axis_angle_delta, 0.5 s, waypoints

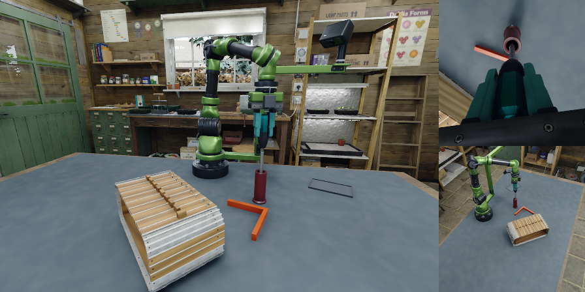R 223 223 242, 1 0 -100, -28 96 0, 31. Camera 864 198 366, -95 -17 -26, -18 98 0

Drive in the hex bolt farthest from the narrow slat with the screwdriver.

position: 3.2 -4.2 4.4; rotation: 0.00 0.00 -1.00 19.4; gripper: 0.0
